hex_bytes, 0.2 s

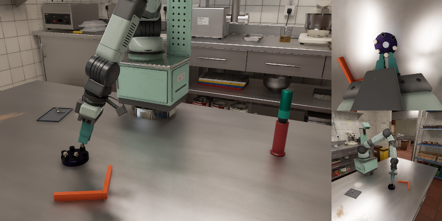R -248 403 805, -32 95 1, 6 1 100, 13. Camera 480, 0 36 93, 100 0 0

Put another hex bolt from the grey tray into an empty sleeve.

7BD7F183D82B8D37C5FFF
